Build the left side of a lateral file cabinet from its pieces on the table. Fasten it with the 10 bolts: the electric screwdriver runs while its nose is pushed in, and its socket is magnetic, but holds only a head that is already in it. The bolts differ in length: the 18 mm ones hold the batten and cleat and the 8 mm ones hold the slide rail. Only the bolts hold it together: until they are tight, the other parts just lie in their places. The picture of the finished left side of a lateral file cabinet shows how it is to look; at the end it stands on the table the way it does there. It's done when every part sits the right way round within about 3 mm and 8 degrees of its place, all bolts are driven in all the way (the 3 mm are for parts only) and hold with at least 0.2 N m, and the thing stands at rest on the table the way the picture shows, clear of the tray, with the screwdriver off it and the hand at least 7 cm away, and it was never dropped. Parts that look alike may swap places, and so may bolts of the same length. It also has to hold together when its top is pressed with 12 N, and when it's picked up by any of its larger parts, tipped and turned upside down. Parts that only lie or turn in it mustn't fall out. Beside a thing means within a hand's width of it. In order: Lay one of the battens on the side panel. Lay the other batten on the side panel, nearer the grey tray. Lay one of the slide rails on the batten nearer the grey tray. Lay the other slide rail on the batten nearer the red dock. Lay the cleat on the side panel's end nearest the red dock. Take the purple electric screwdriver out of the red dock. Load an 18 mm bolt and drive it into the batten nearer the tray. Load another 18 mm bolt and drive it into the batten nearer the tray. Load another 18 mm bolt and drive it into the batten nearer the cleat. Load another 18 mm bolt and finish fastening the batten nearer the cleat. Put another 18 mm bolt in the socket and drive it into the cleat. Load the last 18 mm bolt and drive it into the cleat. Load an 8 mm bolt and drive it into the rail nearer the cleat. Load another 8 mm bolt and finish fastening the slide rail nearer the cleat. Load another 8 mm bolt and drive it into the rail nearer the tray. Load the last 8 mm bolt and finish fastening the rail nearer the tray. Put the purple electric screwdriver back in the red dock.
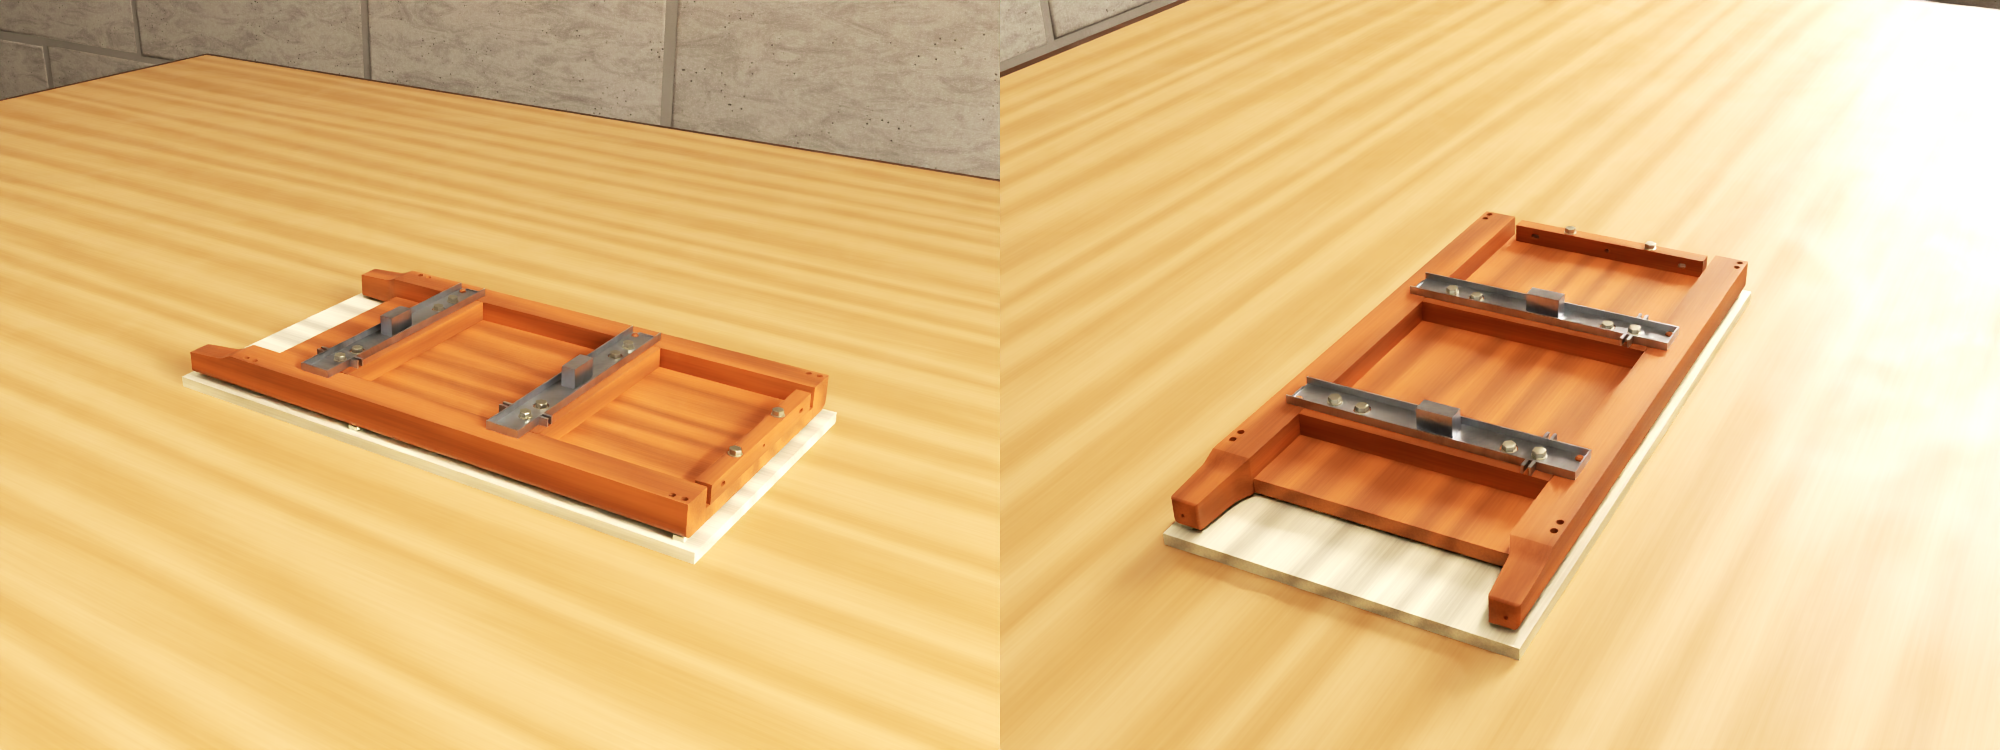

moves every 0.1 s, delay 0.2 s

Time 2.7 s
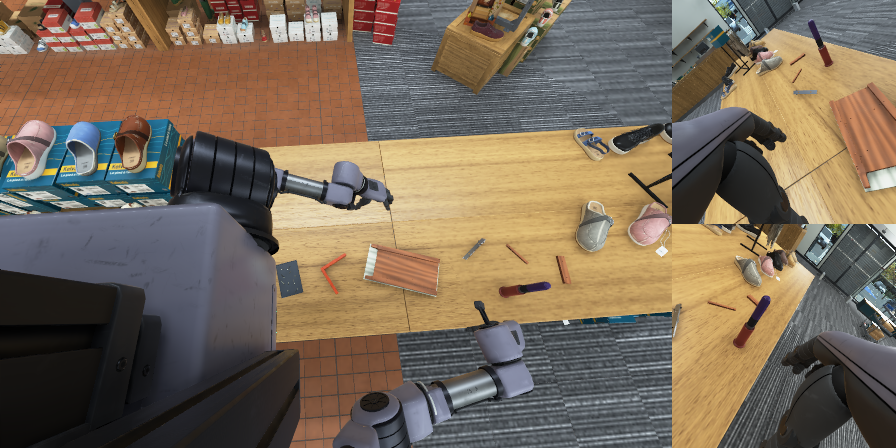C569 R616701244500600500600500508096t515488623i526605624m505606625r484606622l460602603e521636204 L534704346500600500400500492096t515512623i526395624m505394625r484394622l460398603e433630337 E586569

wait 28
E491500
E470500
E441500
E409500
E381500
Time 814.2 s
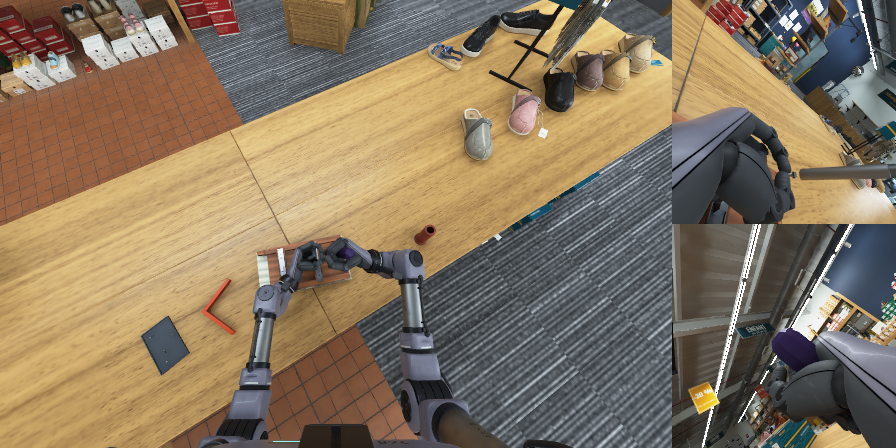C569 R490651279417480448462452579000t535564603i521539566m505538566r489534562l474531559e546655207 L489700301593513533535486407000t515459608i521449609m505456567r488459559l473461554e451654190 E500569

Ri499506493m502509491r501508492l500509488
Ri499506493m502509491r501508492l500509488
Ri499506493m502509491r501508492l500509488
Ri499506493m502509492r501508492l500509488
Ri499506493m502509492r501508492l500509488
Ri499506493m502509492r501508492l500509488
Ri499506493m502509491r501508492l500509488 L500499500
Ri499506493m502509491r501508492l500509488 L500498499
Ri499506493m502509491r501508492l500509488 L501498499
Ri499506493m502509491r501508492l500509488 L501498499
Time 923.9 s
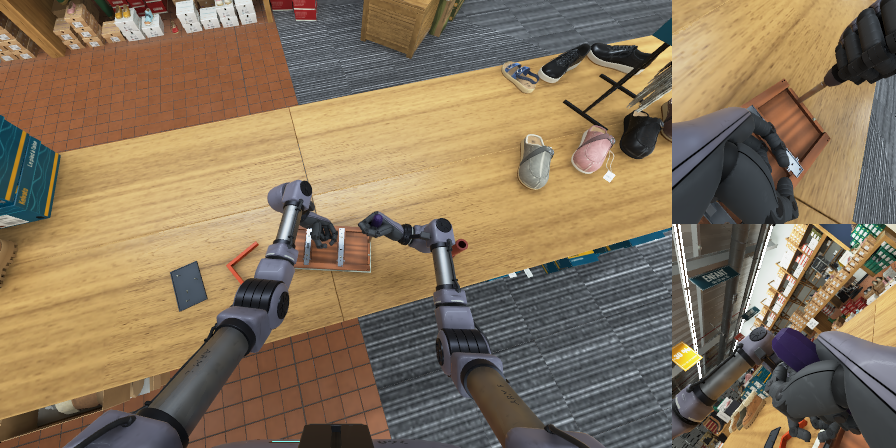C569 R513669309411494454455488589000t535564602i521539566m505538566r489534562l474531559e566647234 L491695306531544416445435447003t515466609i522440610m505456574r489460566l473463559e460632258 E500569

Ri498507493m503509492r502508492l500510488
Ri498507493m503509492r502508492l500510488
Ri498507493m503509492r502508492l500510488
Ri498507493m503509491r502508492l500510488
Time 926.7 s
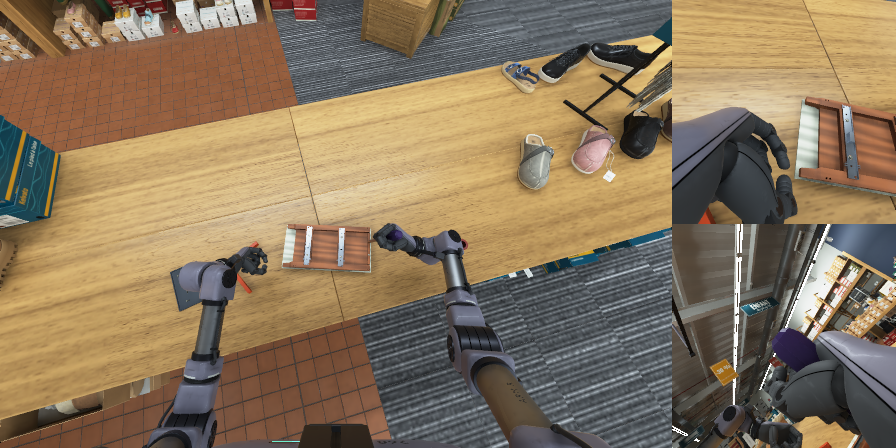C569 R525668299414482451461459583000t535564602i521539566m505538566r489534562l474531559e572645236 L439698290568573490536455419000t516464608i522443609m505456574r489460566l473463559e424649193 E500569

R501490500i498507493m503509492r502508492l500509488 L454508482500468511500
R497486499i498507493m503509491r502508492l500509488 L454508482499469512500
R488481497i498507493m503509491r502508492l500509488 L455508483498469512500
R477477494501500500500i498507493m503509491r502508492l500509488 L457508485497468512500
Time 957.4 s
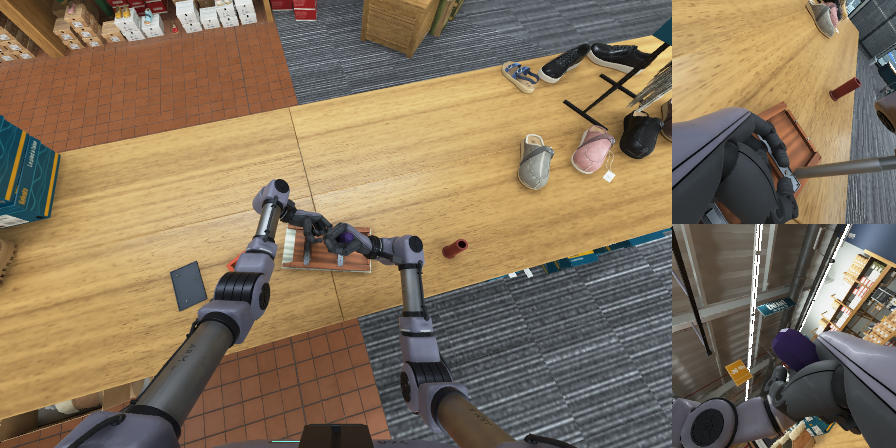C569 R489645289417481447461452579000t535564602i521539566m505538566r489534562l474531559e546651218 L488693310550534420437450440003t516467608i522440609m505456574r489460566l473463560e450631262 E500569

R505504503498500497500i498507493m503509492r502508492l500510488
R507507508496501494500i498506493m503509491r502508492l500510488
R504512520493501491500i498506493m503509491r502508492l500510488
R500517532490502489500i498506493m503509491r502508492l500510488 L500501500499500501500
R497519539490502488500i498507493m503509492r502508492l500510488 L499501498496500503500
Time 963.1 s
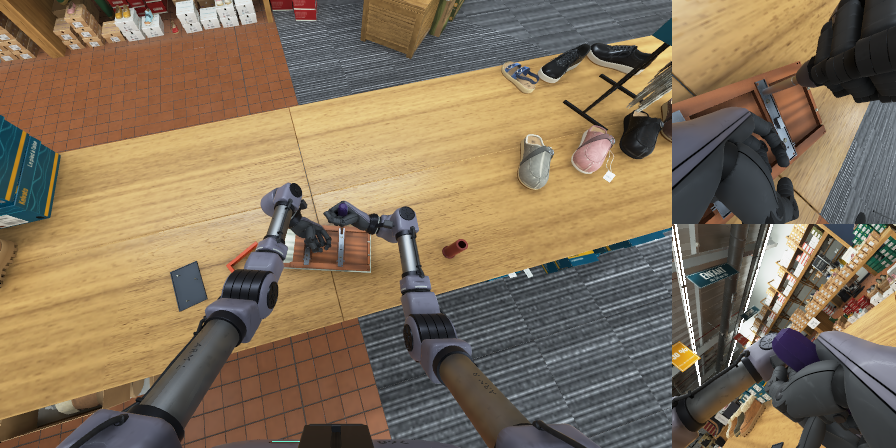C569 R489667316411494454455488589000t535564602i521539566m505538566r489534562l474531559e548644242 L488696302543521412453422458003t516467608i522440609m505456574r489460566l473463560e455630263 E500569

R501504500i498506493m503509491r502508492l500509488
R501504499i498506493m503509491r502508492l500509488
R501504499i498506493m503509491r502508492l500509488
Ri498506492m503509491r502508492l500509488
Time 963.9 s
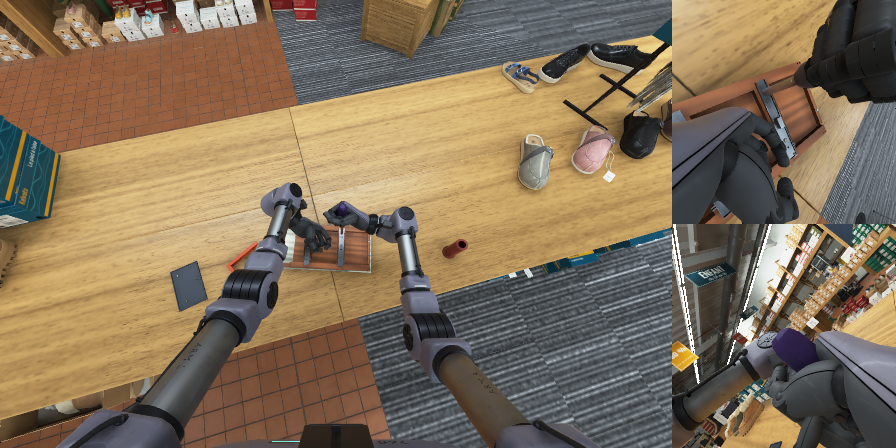C569 R488668317411495455455489589000t535564602i521539566m505538566r489534562l474531559e548644242 L488696302543521412453422458003t516467608i522440609m505456574r489460566l473463560e455630263 E500569

R502504499i498506493m503509491r502508492l501509488
Ri498506493m503509491r502508492l501509488
Ri498506493m503509491r502508492l501509488
R502504499i498506493m503509491r502508492l501509488
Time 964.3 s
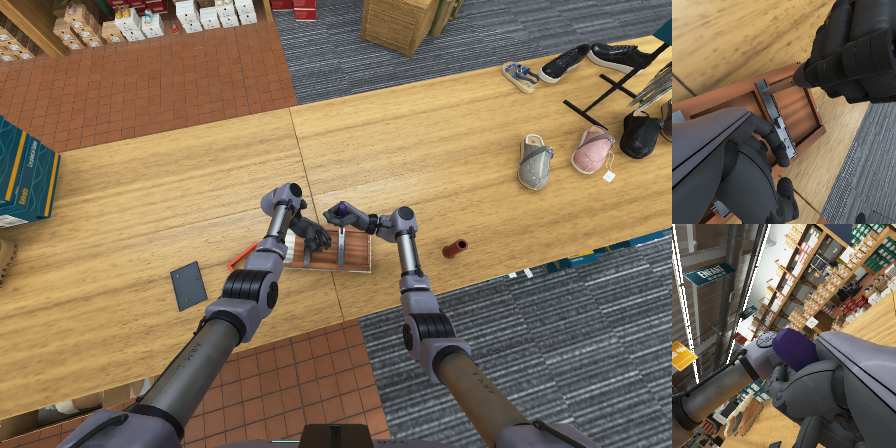C569 R488668317411495455455489589000t535564602i521539566m505538566r489534562l474531559e548644242 L488696302543521412453422458003t516467608i522440609m505456574r489460566l473463560e455630263 E500569

Ri498506493m503509491r502508492l501509487
Ri498506493m503509491r502508492l501509487
Ri498507493m503509492r502508492l501509487
R502505499i498507493m503509492r502508492l501509488
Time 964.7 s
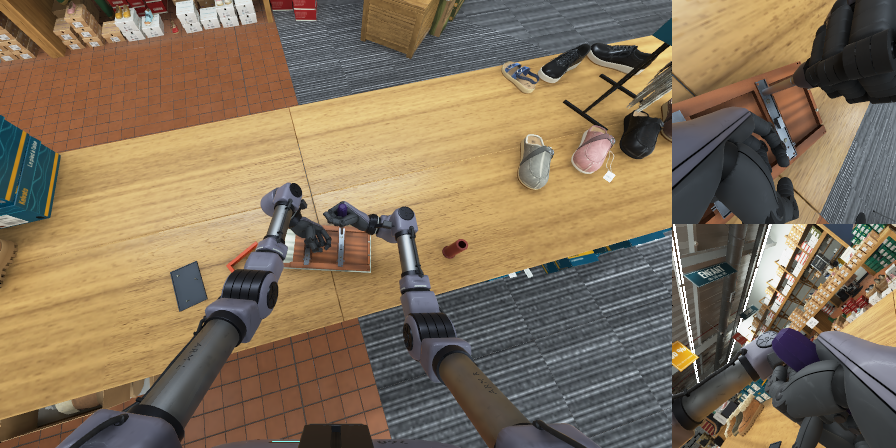C569 R488668317411495455455489589000t535564602i521539566m505538566r489534562l474531559e548644242 L488696302543521412453422458003t516467608i522440609m505456574r489460566l473463560e455630263 E500569

Ri498507493m503509492r502508492l501510488
Ri498506493m503509492r502508492l501510488
Ri498506493m503509491r502508492l501509488
Ri498507493m503509491r502508492l501509488
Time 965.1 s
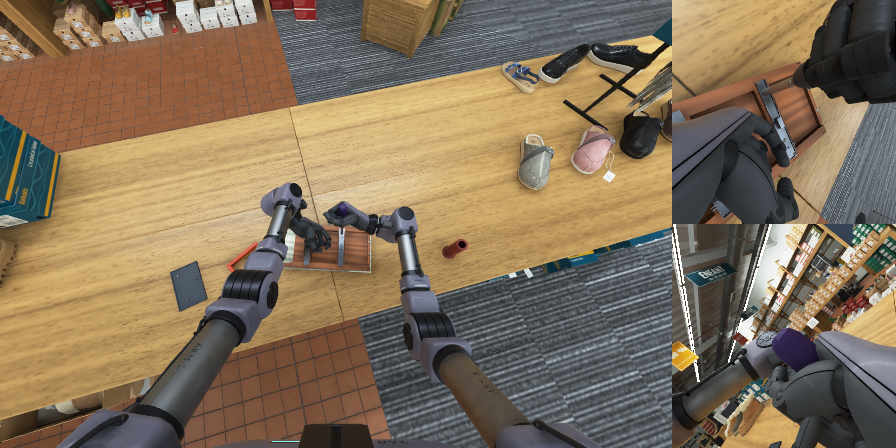C569 R488668317411495455455489589000t535564602i521539566m505538566r489534562l474531559e548644242 L488696302543521412453422458003t516467608i522440609m505456574r489460566l473463560e455630263 E500569

Ri498507493m503509491r502508492l501509488
Ri498507493m503509492r502508492l501509488
Ri498507493m503509492r502508492l501509488
Ri498507493m503509492r502508492l500510488
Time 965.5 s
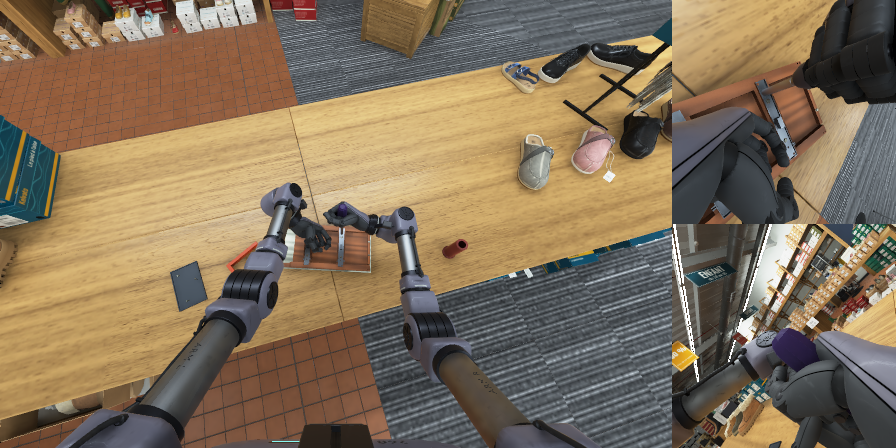C569 R488668317411495455455489589000t535564602i521539566m505538566r489534562l474531559e548644242 L488696302543521412453422458003t516467608i522440609m505456574r489460566l473463560e455630263 E500569

R501504500i498507493m503509492r502508492l500510488
Ri498507493m503509492r502508492l500510488
Ri498507493m503509492r502508492l500510488
R502505499i498507493m503509492r502508492l500510488
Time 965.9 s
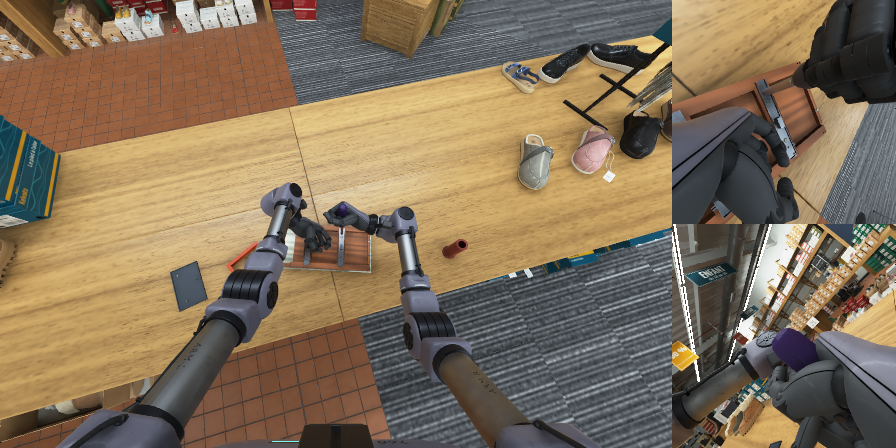C569 R488668317411495454455489589000t535564602i521539566m505538566r489534562l474531559e548644243 L488696302543521412453422458003t516467608i522440609m505456574r489460566l473463560e455630263 E500569

Ri498507493m503509492r502508492l500510488
Ri498507493m503509492r502508492l500510488
Ri498507493m503509492r502508492l500510488
Ri498507493m503509492r502508492l500510488
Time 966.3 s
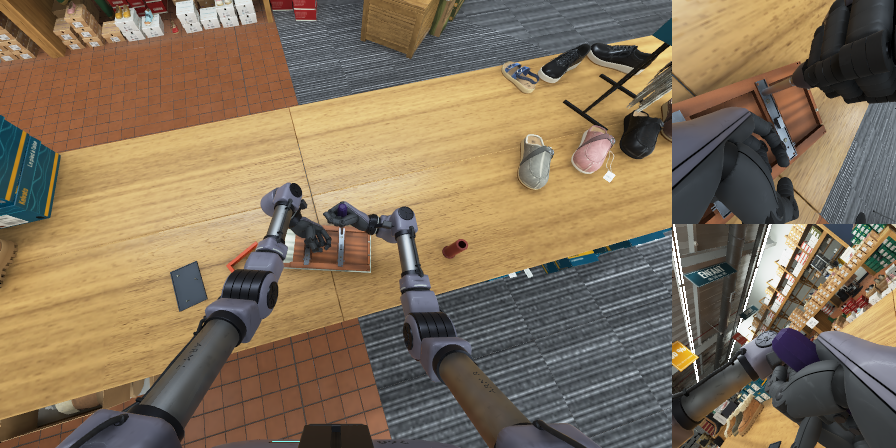C569 R488668317411495455455489589000t535564602i521539566m505538566r489534562l474531559e548644243 L488696302543521412453422458003t516467608i522440609m505456574r489460566l473463560e455630263 E500569

Ri498507493m503509491r502508492l500510488
Ri498507493m503509491r502508492l500510488
Ri498507493m503509491r502508492l500510488
Ri498507493m503509492r502508492l500510488
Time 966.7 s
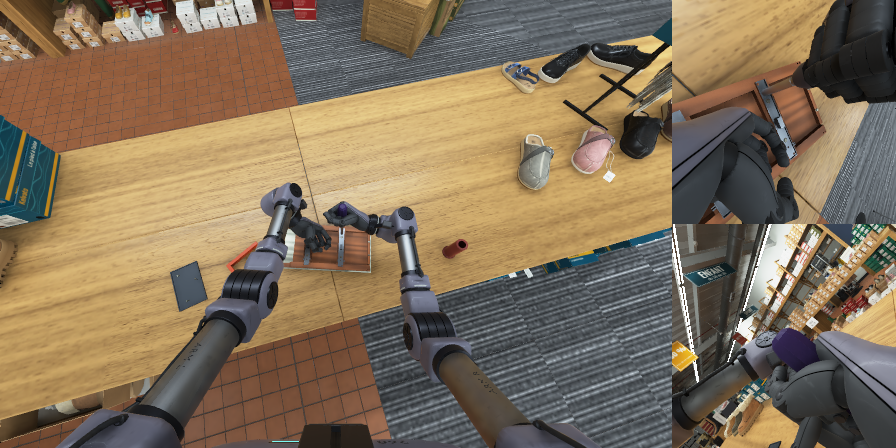C569 R488668317411495455455489589000t535564602i521539566m505538566r489534562l474531559e548644243 L488696302543521412453422458003t516467608i522440609m505456574r489460566l473463560e455630263 E500569

Ri498507493m503509492r502508492l500510488
Ri498507493m503509492r502508492l500510488
Ri498507493m503509492r502508492l500510488
Ri498507493m503509492r502508492l500510488
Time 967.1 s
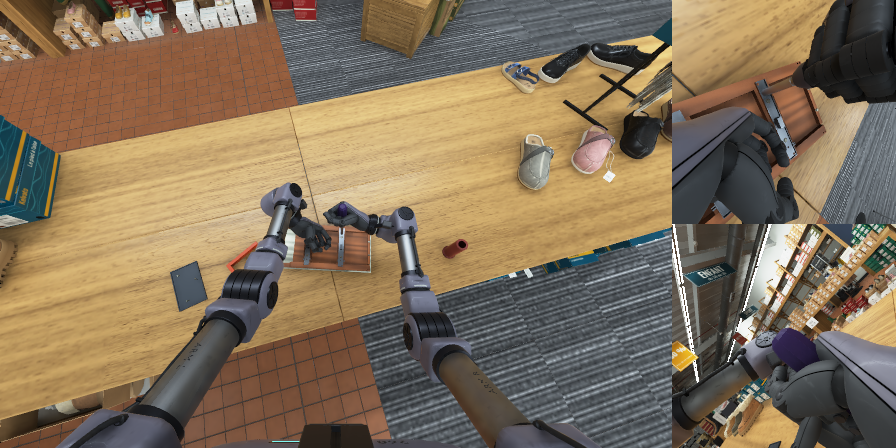C569 R488668317411495455455489589000t535564602i521539566m505538566r489534562l474531559e548644243 L488696302543521412453422458003t516467608i522440609m505456574r489460566l473463560e455630263 E500569

Ri498507493m503509492r502508492l500510488
Ri498507493m503509491r502508492l500510488
Ri498507493m503509491r502508492l501510488
Ri498507493m503509491r502508492l501510488
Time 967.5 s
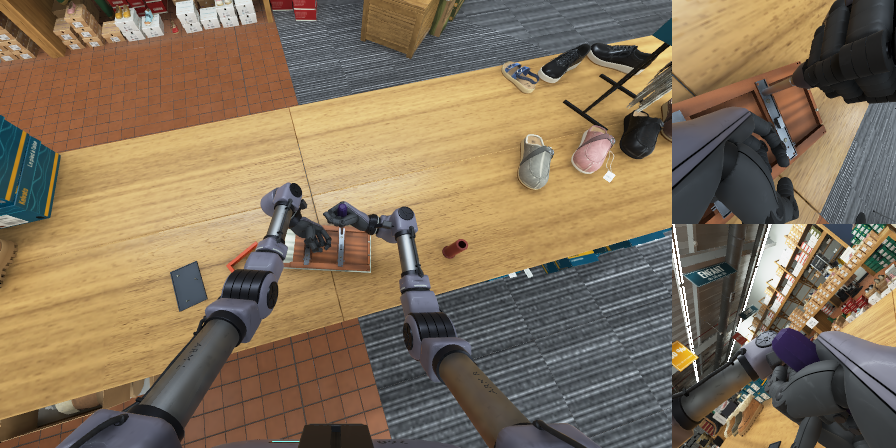C569 R488668317411495455455489589000t535564602i521539566m505538566r489534562l474531559e548644243 L488696302543521412453422458003t516467608i522440609m505456574r489460566l473463560e455630263 E500569

Ri498507493m503509492r502508492l501510488
Ri498507493m503509492r502508492l501510488
Ri498507493m503509492r502508492l501510488
Ri498507493m503509492r502508492l501510488
Ri498507493m503509492r502508492l501510488
Ri498507493m503509491r502508492l501510488
Ri498507493m503509491r502508492l501510488
Ri498507493m503509491r502508492l501510488
Ri498507493m503509492r502508492l501510488
Ri498507493m503509492r502508492l501510488
Ri498507493m503509492r502508492l501510488
Ri498507493m503509492r502508492l501510488
Ri498507493m503509492r502508492l501510488
Ri498507493m503509491r502508492l501510488
Ri498507493m503509491r502508492l501510488
Ri498507493m503509491r502508492l501510488
Ri498507493m503509492r502508492l501510488
Ri498507493m503509492r502508492l501510488
Ri498507493m503509492r502508492l501510488
Ri498507493m503509492r502508492l501510488
Ri498507493m503509492r502508492l501510488
Ri498507493m503509491r502508492l501510488
Ri498507493m503509491r502508492l501510488
R502504499i498507493m503509491r502508492l501510488 L498497500t500497500i500503500
R502501499i498507493m503509492r502508492l501510488 L493492500t500497499i500502499m500500499l500500499
R504499497501499502500i498507493m503509492r502508492l501509488 L493490499t500496498i500503498m500500497r500500497l500500497
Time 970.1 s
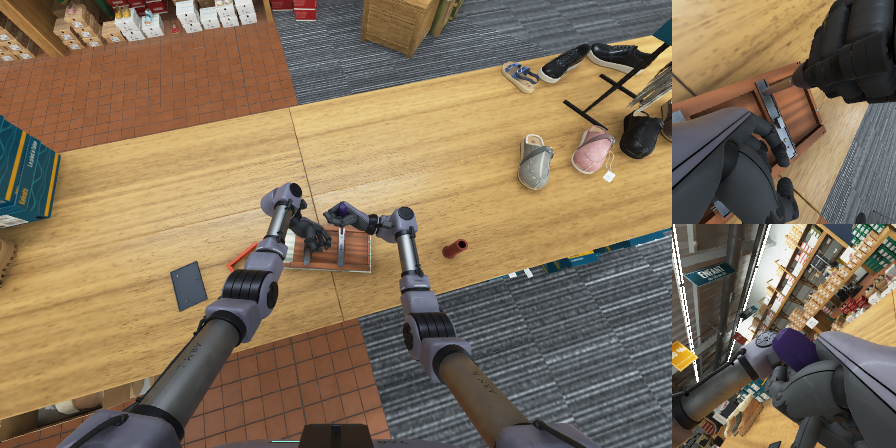C569 R488668317411495455455489589000t535564602i521539566m505538566r489534562l474531559e548644243 L488696302543521412453422458003t516467608i522440609m505456574r489460566l473463560e455630263 E500569

R508499493504499505500i498507493m503509492r502508492l501509488 L500494500t500496499i500503499
R512500490506500507500i498507493m503509492r502508492l501509488 L507501500m500500497r500500497l500500497
R515501489507500508500i498507493m503509491r502508492l501509488 L507506500i500501500m500500497r500500497l500500498
R515502488508500509500i498507493m503509491r502508492l501509488 L503509500t500503501i500498501m500500503r500500503l500500503
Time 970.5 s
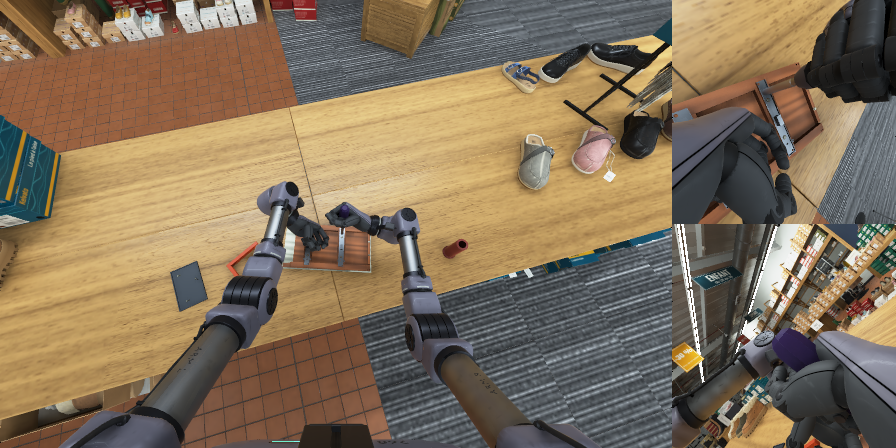C569 R493665315411493454456484588000t535564602i521539566m505538566r489534562l474531559e552643242 L489691302543522412453422458000t516462607i522444608m505456571r489460563l473463557e456630260 E500569

R515503488508500509500i498507493m503509492r502508492l501509488 L501507500
R514504488508500508500i498507493m503509492r502508492l501509488 L501503501
R513504488507499508500i498507493m503509492r502508492l501509488
R512503490506499507500i498507493m503509492r502508492l501509488
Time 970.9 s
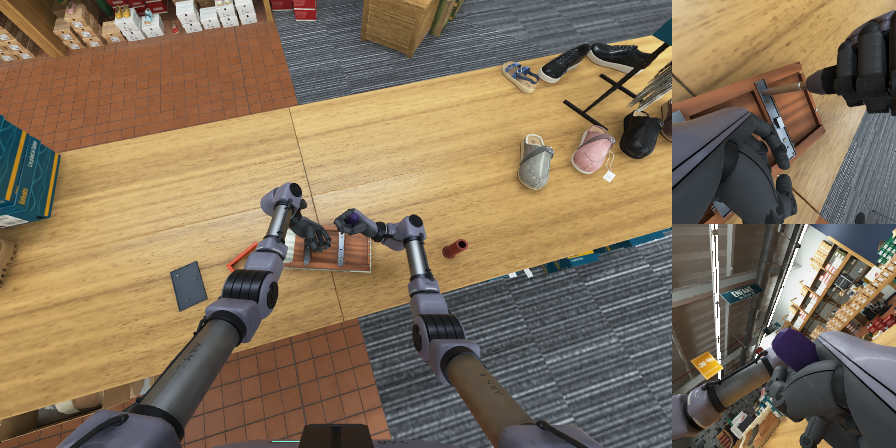C569 R496667310413487453459469586000t535564602i521539566m505538566r489534562l474531559e553645242 L488696302543521412453422458000t516464608i522443609m505456573r489460565l473463559e455630263 E500569

R509501493505500505500i498507493m503509491r502508492l501509488
R506499495503500504500i498507493m503509491r502508492l501509488
R503495497502500502500i498507493m503509491r502508492l501509488
R501491499i498507493m503509492r502508492l501509488 L500500500
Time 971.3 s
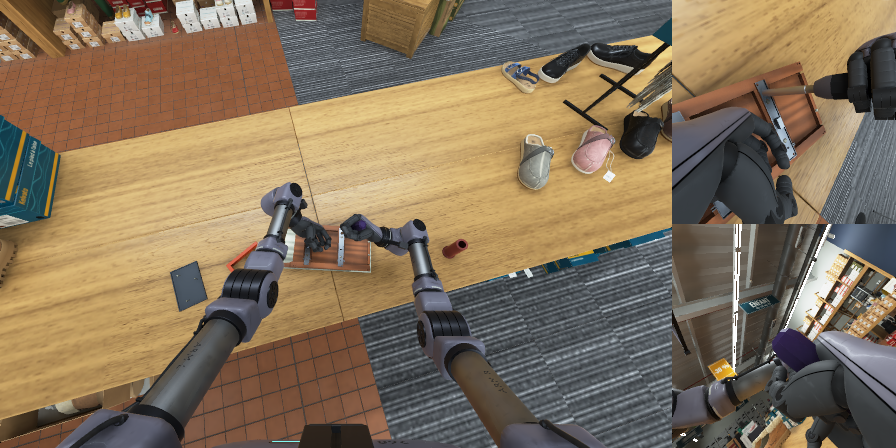C569 R502666306414483452462459583000t535564602i521539566m505538566r489534562l474531559e558642243 L490694302543521412453422458000t516464608i522443609m505456574r489460566l473463559e457628263 E500569

R499488500i498507493m503509492r502509492l501509488
R498485498i498507493m503509492r502508492l501509488
R495480489501499500500i498507493m503509492r502508492l501509488
R490475480i498507493m503509491r502508492l501509488
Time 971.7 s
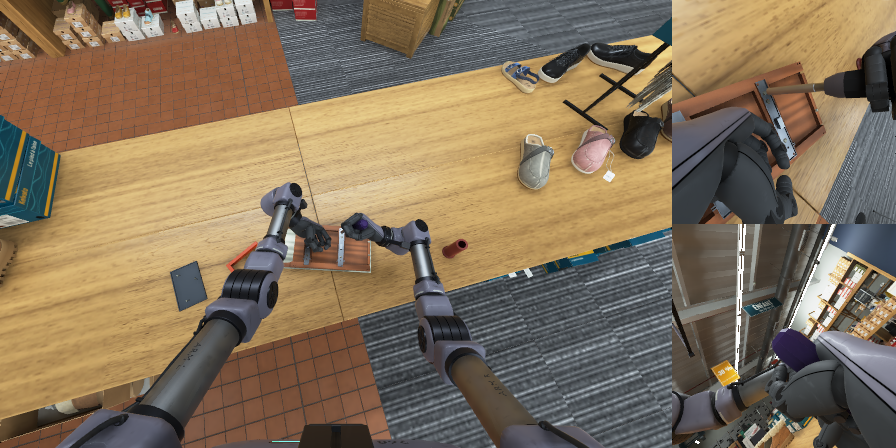C569 R503662306414482452462458582000t535564602i521539566m505538566r489534562l474531559e558643241 L490694302543521412453422458000t516464608i522443609m505456574r489460566l473463559e457628263 E500569

R484473472502499501500i498507493m503509491r502508492l501509488
R482473469502499502500i498507493m503509491r502508492l501509488
R482474470502498502500i498507493m503509492r502508492l501509488
R484478473503498501500i498507493m503509492r502508492l501509488
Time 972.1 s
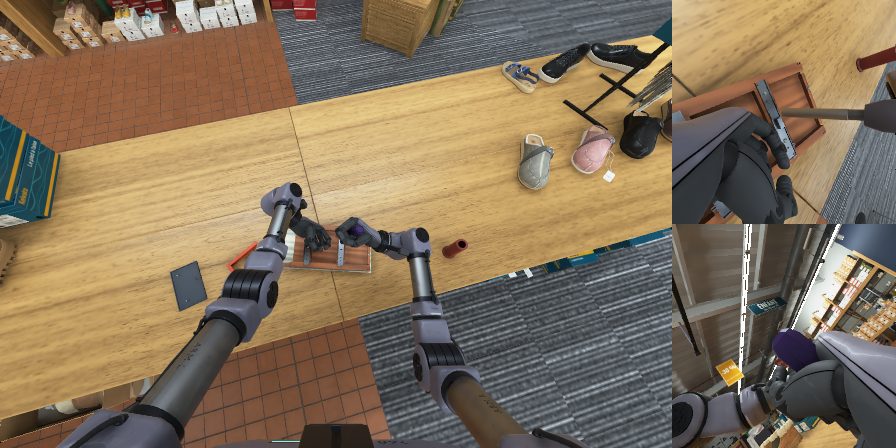C569 R498651296415482450461456581000t535564602i521539566m505538566r489534562l474531559e556648227 L490694302543521412453422458000t516464608i522443609m505456574r489460566l473463559e457628263 E500569

R488486480i498507493m503509492r502508492l501509488
R492492488502499501500i498507493m503509491r502508492l501509488
R496496494i498507493m503509491r502508492l501509488
Ri498507493m503509491r502508492l501509488
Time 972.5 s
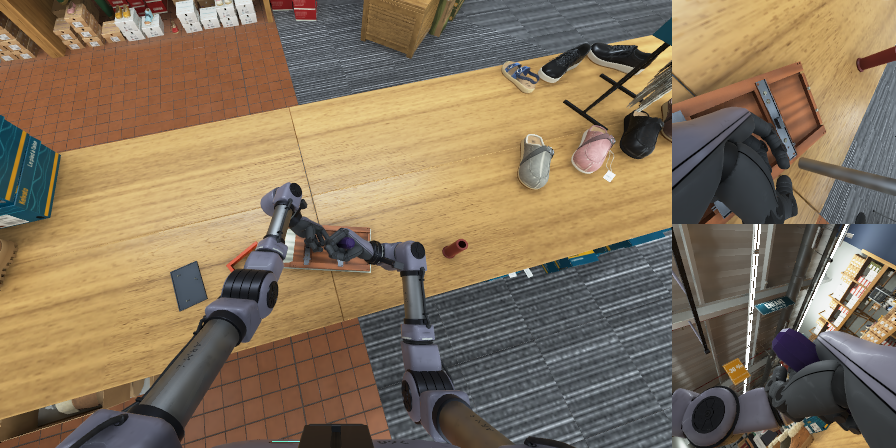C569 R489645285417482448460453579000t535564602i521539566m505538566r489534562l474531559e547651214 L488696302543521412453422458000t516464608i522443609m505456574r489460566l473463559e455630263 E500569

Ri498507493m503509492r502508492l501509488
Ri498507493m503509492r502508492l501509488
Ri498507493m503509492r502508492l501509488
Ri498507493m503509491r502508492l501509488
Ri498507493m503509491r502508492l501509488
Ri498507493m503509491r502508492l501509488
Ri498507493m503509492r502508492l501509488
Ri498507493m503509492r502508492l501509488
Ri498507493m503509492r502508492l501509488
Ri498507493m503509491r502508492l501509488
Ri498507493m503509491r502508492l501509488
Ri498507493m503509491r502508492l501509488
Ri498507493m503509492r502508492l501509488
Ri498507493m503509492r502508492l501509488
Ri498507493m503509492r502508492l501509488
Ri498507493m503509492r502508492l501509488 B500501499
Ri498507493m503509491r502508492l501509488 B497508492
Ri498507493m503509491r502508492l501509488 B491521478
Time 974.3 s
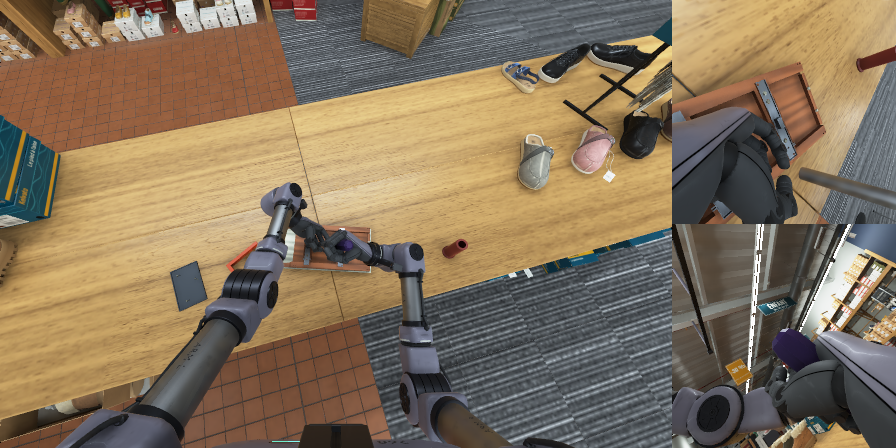C569 R489645284417482447460452578000t535564602i521539566m505538566r489534562l474531559e545651213 L488696302543521412453422458000t516464608i522443609m505456574r489460566l473463559e454630263 E500569

Ri498507493m503509491r502508492l501509488 B485535463
Ri498507493m503509492r502508492l501509488 B481546452
Ri498507493m503509492r502508492l501509488 B479551447
Ri498507493m503509492r502508492l501509488 B479552445
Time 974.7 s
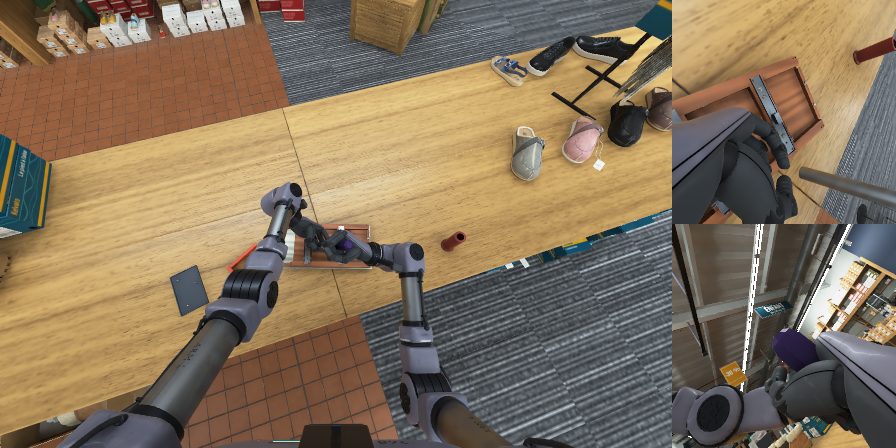C569 R494641283416482449462452579000t535564602i521539566m505538566r489534562l474531559e548648210 L493692301540521411452422459000t516464608i522443609m505456574r489460566l473463559e458626262 E500569

Ri498507493m503509491r502508492l501509488 B482545451
Ri498507493m503509491r502508492l501509488 B485537460
Ri498507493m503509491r502508492l501509488 B490523475
Ri498507493m503509492r502508492l501509488 B496509490
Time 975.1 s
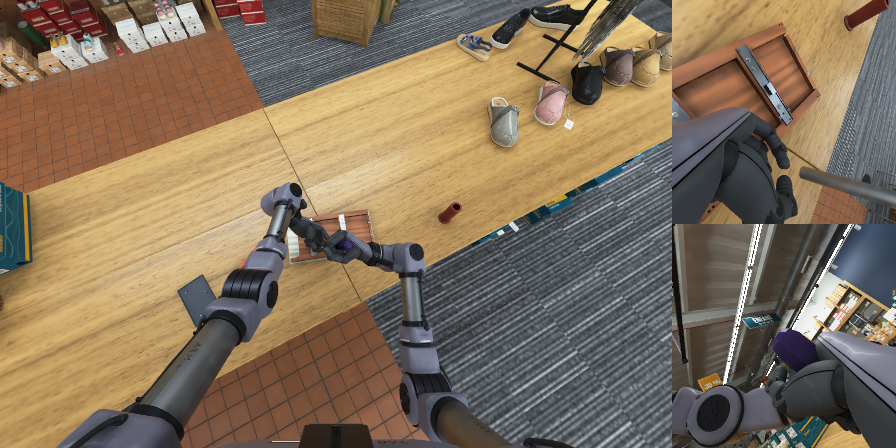C568 R490644283416482449462452579000t535564602i521539566m505538566r489534562l474531559e546651211 L490696301541521411452422459000t516464608i522443609m505456574r489460566l473463559e456629263 E500569

Ri498507493m503509492r502508492l501509488
Ri498507493m503509492r502508492l501509488
Ri498507493m503509492r502508492l501509488
Ri498507493m503509491r502508492l501509488
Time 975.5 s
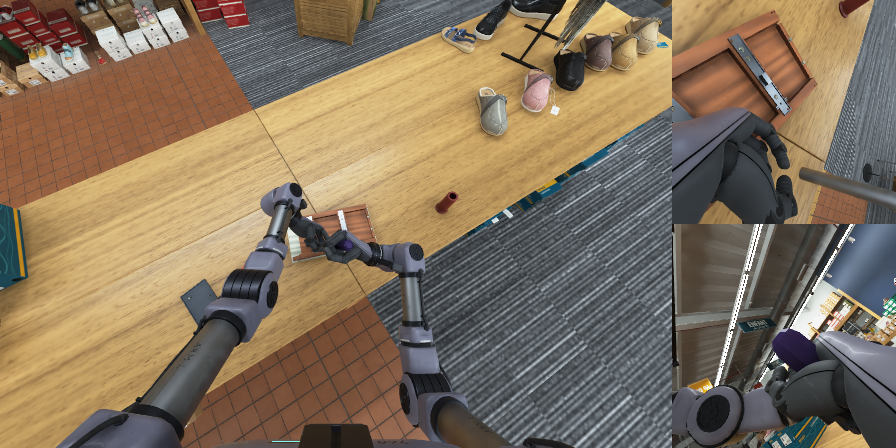C568 R489644286417482448461452579000t535564602i521539566m505538566r489534562l474531559e545651214 L488696304542521412453422459000t516464608i522443609m505456574r489460566l473463559e455629265 E500569

Ri498507493m503509491r502508492l501509488
Ri498507493m503509491r502508492l501509488
Ri498507493m503509492r502508492l501509488
Ri498507493m503509492r502508492l501509488
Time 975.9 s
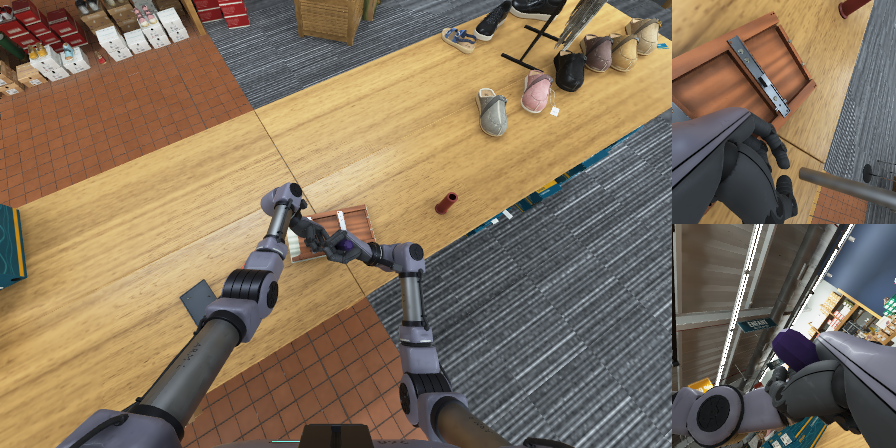C569 R493646284417482447460452578000t535564602i521539566m505538566r489534562l474531559e549653213 L491698302543521412453422458000t516464608i522443609m505456574r489460566l473463559e458632263 E500569

Ri498507493m503509492r502508492l501509488
Ri498507493m503509492r502508492l501509488
Ri498507493m503509491r502508492l501509488
Ri498507493m503509491r502508492l501509488
Ri498507493m503509491r502508492l501509488
Ri498507493m503509492r502508492l501509488
Ri498507493m503509492r502508492l501509488
Ri498507493m503509492r502508492l501509488
Ri498507493m503509491r502508492l501509488
Ri498507493m503509491r502508492l501509488
Ri498507493m503509491r502508492l501509488
Ri498507493m503509492r502508492l501509488
Ri498507493m503509492r502508492l501509488
Ri498507493m503509492r502508492l501509488
Ri498506493m503509492r502508492l501509488
Ri498506493m503509491r502508492l501509488
Ri498507493m503509491r502508492l501509488
Ri498507493m503509491r502508492l501509488
Ri498507493m503509492r502508492l501509488
Ri498507493m503509492r502508492l501509488
Ri498507493m503509492r502508492l501509488
Ri498506493m503509492r502508492l501509488
Ri498506493m503509491r502508492l501509488
Ri498507493m503509491r502508492l501509488
Ri498507493m503509491r502508492l501509488
Ri498507493m503509492r502508492l501509488
Ri498507493m503509492r502508492l501509488
Ri498507493m503509492r502508492l501509488 L498500500502503500500
Ri498506493m503509492r502508492l501509488 L496500499504507501500
Ri498506493m503509491r502508492l501509488 L491501498507511502500
Ri498507493m503509491r502508492l501509488 L485501496508514501500
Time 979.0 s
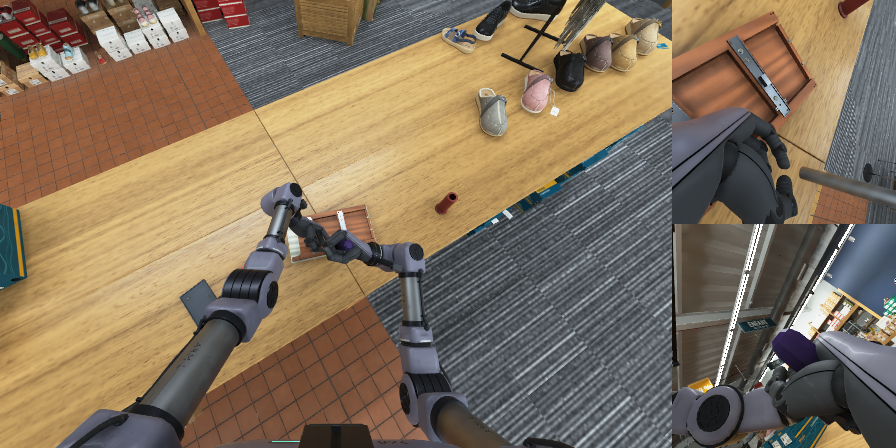C569 R492646284417482447460452578000t535564602i521539566m505538566r489534562l474531559e549653213 L491698302542522412452423458000t516464608i522443609m505456574r489460566l473463559e458631263 E500569

Ri498507493m503509491r502508492l501509488 L478502494509515501500
Ri498507493m503509492r502508492l501509488 L474503493510516501500
Ri498507493m503509492r502508492l501509488 L471504491510516500500
Ri498506493m503509492r502508492l501509488 L469504489509516499500
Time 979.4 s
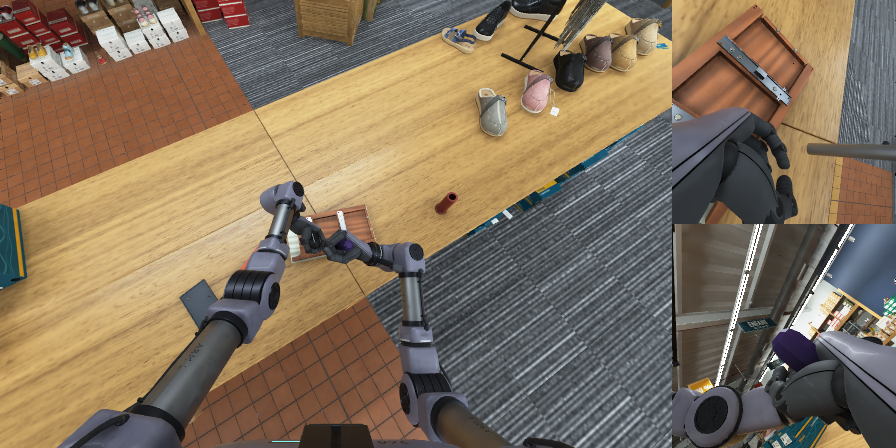C569 R492646285417482447460452578000t535564602i521539566m505538566r489534562l474531559e549653213 L484699300524534409446427459000t516464608i522443609m505456574r489460566l473463559e459632262 E500569

Ri498506493m503509492r502508492l501509488 L467504489509516499500
Ri498507493m503509491r502508492l501509488 L466503491509516499500
Ri498507493m503509491r502508492l501509488 L466504491509516498500
Ri498507493m503509491r502508492l501509488 L467505490509515497500
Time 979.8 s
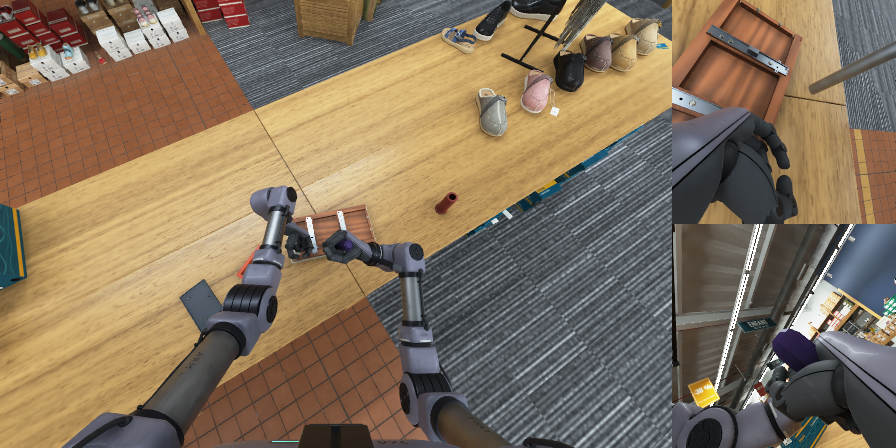C569 R492646284417482447460452578000t535564602i521539566m505538566r489534562l474531559e549653213 L470702296503547412436433462000t516464608i522443609m505456574r489460566l473463559e457638255 E500569

Ri498506493m503509492r502508492l501509488 L465506488508516496500
Ri498506493m503509492r502508492l501509488 L464505487508516496500
Ri498507493m503509492r502508492l501509488 L463505488508516496500
Ri498507493m503509492r502508492l501509488 L463505488508515495500
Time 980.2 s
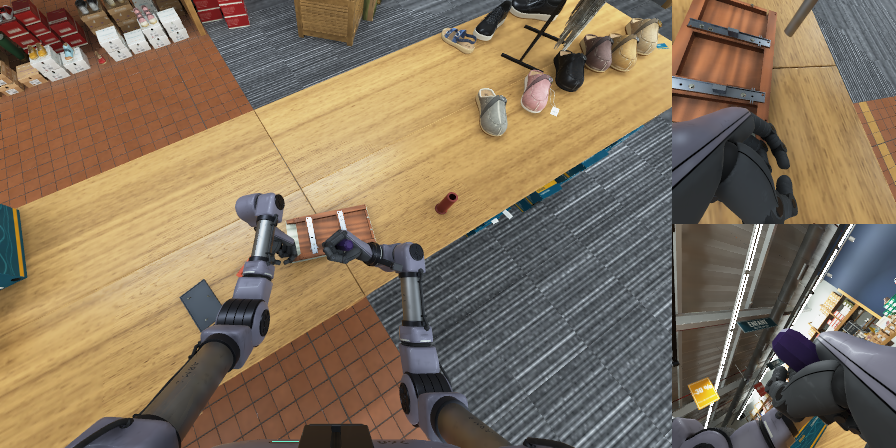C569 R493646284417482447460452578000t535564602i521539566m505538566r489534562l474531559e549653213 L454704292485559421425441470000t516464608i522443609m505456574r489460566l473463559e452643248 E500569

Ri498507493m503509491r502508492l501509488 L462506488508516494500
Ri498506493m503509491r502508492l501509488 L461507488507516494500
Ri498506493m503509491r502508492l501509488 L461506489507515494500
Ri498507493m503509492r502508492l501509488 L461505489507515494500
